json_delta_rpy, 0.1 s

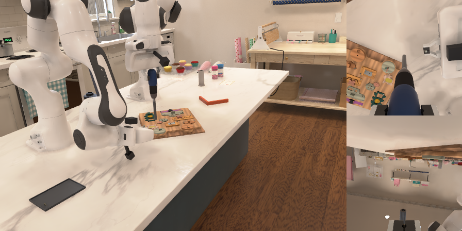R 476 -269 101, 20 96 -22, -98 19 -6, 2. L 490 -199 299, 1 -1 -100, -40 -92 0, 34. Camera 1167 -1151 567, -50 80 -35, 86 51 -6

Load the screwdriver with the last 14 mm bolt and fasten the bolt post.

{"right": {"position": {"x": 1.0, "y": 5.1, "z": 0.2}, "rotation": {"roll": 0.9, "pitch": 0.7, "yaw": -0.3}, "grip": 0.00}, "left": {"position": {"x": 0.0, "y": 0.2, "z": 0.0}, "grip": 0.31}}
